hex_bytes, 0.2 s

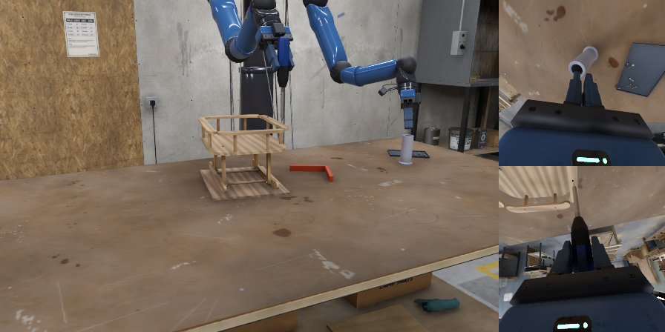R 96 43 1245, 24 79 -57, 92 -1 39, 36. L 583 268 1541, 1 94 -35, 34 33 88, 9. Base. Camera 406, 0 26 96, 100 0 0

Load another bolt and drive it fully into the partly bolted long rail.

800800800800800800FF26C6A118047097318FFE5B800800800
